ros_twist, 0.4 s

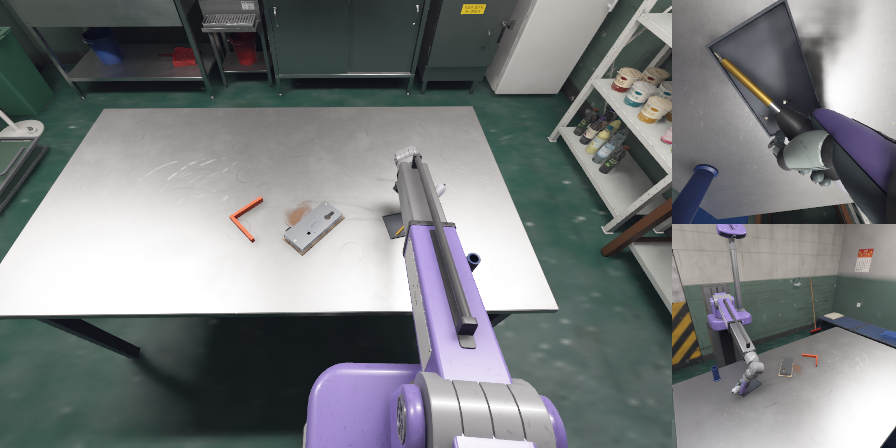R 648 -152 42, -70 -65 -29, 34 4 -94, 0, tips 36 65 102, 19 31 74, 5 29 74, -8 26 69, -20 27 69. Base. Head 1 55. Camera 29 172 894, 57 1 -82, 2 -100 0

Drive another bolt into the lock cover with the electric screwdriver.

twist: {linear: {x: -0.027, y: -0.008, z: -0.005}, angular: {x: 0.00, y: -0.01, z: -0.20}}
gripper: {position: 0.000}
thumb: {thumb_x: 0.000, thumb_y: 0.000, thumb_z: 0.000}
index: {index_x: 0.000, index_y: 0.000, index_z: 0.000}
middle: {middle_x: 0.000, middle_y: 0.000, middle_z: 0.000}
ring: {ring_x: -0.003, ring_y: 0.000, ring_z: 0.000}
little: {little_x: 0.000, little_y: 0.000, little_z: 0.000}
cmd_vel: {linear: {x: 0.000, y: 0.000}, angular: {z: 0.000}}
head: {pan: 0.00, tilt: 0.00}
